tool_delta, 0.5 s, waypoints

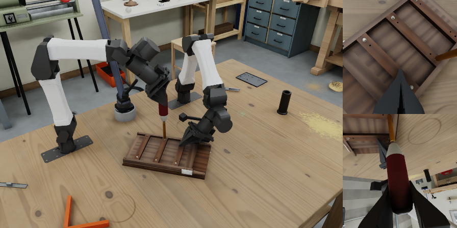R -38 573 898, 71 70 3, -4 0 100, 35. L 26 741 848, -55 81 -21, -36 0 93, 0. Camera 782, -1 58 82, 100 2 0

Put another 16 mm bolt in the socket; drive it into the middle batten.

R501500501500500500495 L500500500
